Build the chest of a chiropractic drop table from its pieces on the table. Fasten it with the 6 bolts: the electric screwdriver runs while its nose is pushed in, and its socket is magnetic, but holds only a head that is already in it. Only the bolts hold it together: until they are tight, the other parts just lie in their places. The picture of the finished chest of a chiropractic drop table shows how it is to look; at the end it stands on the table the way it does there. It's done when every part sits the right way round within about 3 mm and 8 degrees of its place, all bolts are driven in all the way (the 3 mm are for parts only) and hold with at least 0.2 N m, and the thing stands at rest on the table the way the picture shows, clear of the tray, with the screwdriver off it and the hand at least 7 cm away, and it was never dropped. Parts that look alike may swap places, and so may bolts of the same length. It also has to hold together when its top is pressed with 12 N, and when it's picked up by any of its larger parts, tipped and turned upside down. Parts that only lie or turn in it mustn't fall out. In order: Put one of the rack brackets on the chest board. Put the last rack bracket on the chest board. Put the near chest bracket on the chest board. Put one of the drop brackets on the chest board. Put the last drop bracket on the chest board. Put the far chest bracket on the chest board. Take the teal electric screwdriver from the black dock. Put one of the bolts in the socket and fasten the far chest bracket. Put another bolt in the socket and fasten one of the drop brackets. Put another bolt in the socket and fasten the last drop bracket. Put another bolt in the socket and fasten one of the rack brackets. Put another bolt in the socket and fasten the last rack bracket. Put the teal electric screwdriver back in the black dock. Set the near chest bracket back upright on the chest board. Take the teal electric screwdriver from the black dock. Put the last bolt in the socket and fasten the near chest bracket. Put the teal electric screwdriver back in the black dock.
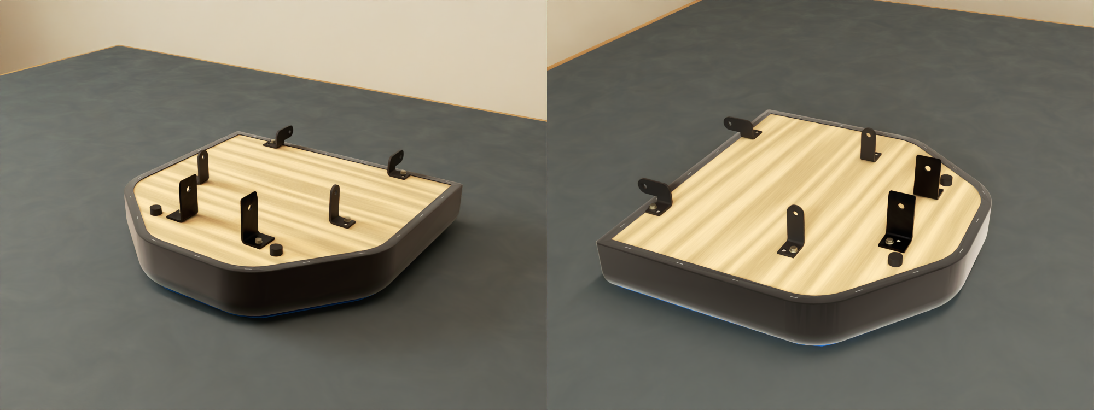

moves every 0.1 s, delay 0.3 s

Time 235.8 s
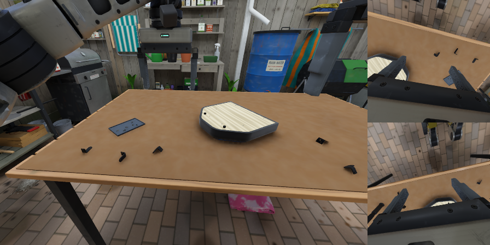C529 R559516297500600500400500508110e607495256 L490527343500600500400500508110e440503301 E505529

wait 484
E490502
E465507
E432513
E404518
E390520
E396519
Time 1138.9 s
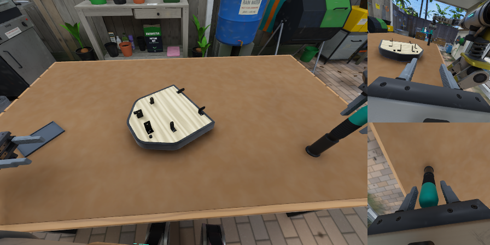C550 R622580316499600500494500600057e627522244 L396588299599500510510499401058e370539248 E504550

R500490501
R500482500
R500475500
R500468500
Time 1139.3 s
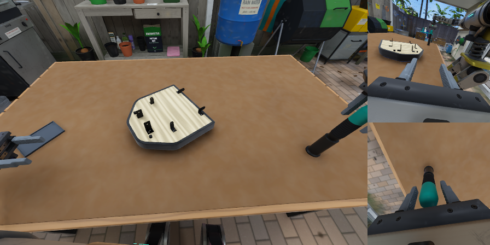C550 R622578316499600500494500600057e627522244 L396588299599500510510499401058e370539248 E504550

R499465500
R499465499e497488503
R499469500
R499476500
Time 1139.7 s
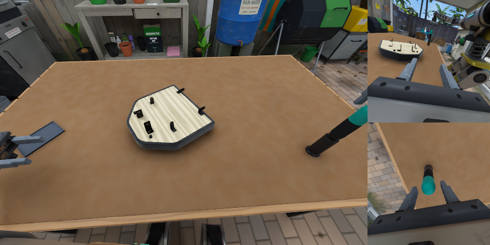C550 R622565316499600500494500600057e627519244 L396588299599500510510499401058e370539248 E504550

R500485500
R501493500
hold
hold
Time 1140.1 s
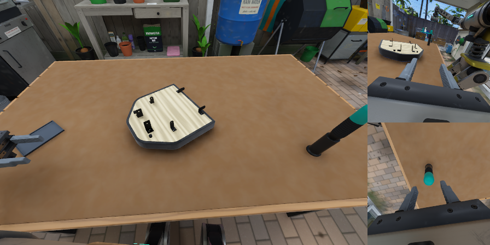C550 R622553316499600500494500600057e625515245 L396587299599500510510499401058e370538248 E504550

hold
hold
hold
hold
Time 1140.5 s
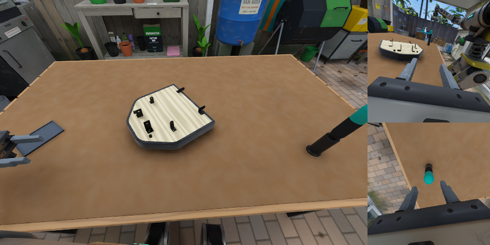C550 R622553316499600500494500600057e625514246 L396587299599500510510499401058e370538248 E504550

hold
hold
hold
hold
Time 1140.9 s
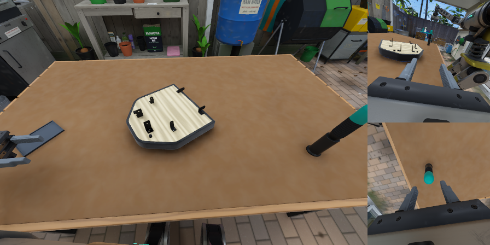C550 R622553316499600500494500600057e625514246 L396587299599500510510499401058e370538248 E504550

done
